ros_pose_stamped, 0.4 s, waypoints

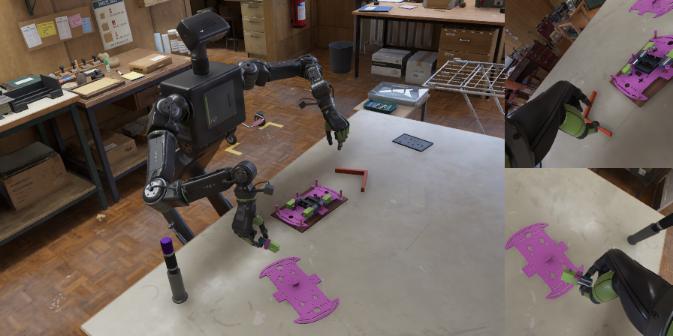R 528 -319 876, 23 40 -89, 0 -91 -41, 7, tips 16 30 124, 16 59 126, 7 45 63, -10 43 55, -22 42 50. L 445 255 915, 1 1 -100, -94 35 -1, 22, tips 15 -21 124, 15 -73 126, 6 -44 74, -10 -40 66, -21 -39 60. Base. Camera 1222 -1078 1759, -58 63 -52, 77 63 -9
right_pose: {position: {x: 0.5277, y: -0.3187, z: 0.8764}, orientation: {x: -0.972, y: 0.022, z: -0.111, w: 0.206}}
right_gripper: {position: 0.0073}
right_thumb: {thumb_x: 0.0157, thumb_y: 0.0297, thumb_z: 0.1243}
right_index: {index_x: 0.0157, index_y: 0.0593, index_z: 0.1258}
right_middle: {middle_x: 0.0068, middle_y: 0.0449, middle_z: 0.0628}
right_ring: {ring_x: -0.0101, ring_y: 0.0434, ring_z: 0.0555}
right_little: {little_x: -0.0216, little_y: 0.0420, little_z: 0.0504}
left_pose: {position: {x: 0.4453, y: 0.2550, z: 0.9151}, orientation: {x: -0.570, y: 0.821, z: -0.001, w: 0.006}}
left_gripper: {position: 0.0222}
left_thumb: {thumb_x: 0.0149, thumb_y: -0.0210, thumb_z: 0.1245}
left_index: {index_x: 0.0146, index_y: -0.0729, index_z: 0.1257}
left_middle: {middle_x: 0.0061, middle_y: -0.0436, middle_z: 0.0742}
left_ring: {ring_x: -0.0100, ring_y: -0.0400, ring_z: 0.0661}
left_little: {little_x: -0.0213, little_y: -0.0389, little_z: 0.0597}
base: {forward: 0.0000, left: 0.0000, turn_left: 0.000}

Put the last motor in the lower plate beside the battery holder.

right_pose: {position: {x: 0.5323, y: -0.1617, z: 0.8853}, orientation: {x: -0.922, y: -0.178, z: -0.081, w: 0.336}}
right_gripper: {position: 0.0000}
right_thumb: {thumb_x: 0.0164, thumb_y: 0.0430, thumb_z: 0.1202}
right_index: {index_x: 0.0178, index_y: 0.0462, index_z: 0.1214}
right_middle: {middle_x: 0.0067, middle_y: 0.0449, middle_z: 0.0627}
right_ring: {ring_x: -0.0102, ring_y: 0.0437, ring_z: 0.0553}
right_little: {little_x: -0.0212, little_y: 0.0420, little_z: 0.0504}
left_pose: {position: {x: 0.4932, y: 0.1223, z: 0.9538}, orientation: {x: -0.510, y: 0.859, z: -0.028, w: 0.040}}
left_gripper: {position: 0.0209}
left_thumb: {thumb_x: 0.0149, thumb_y: -0.0220, thumb_z: 0.1245}
left_index: {index_x: 0.0146, index_y: -0.0715, index_z: 0.1257}
left_middle: {middle_x: 0.0061, middle_y: -0.0437, middle_z: 0.0744}
left_ring: {ring_x: -0.0100, ring_y: -0.0404, ring_z: 0.0659}
left_little: {little_x: -0.0212, little_y: -0.0389, little_z: 0.0597}
base: {forward: -0.0001, left: 0.0003, turn_left: 0.000}
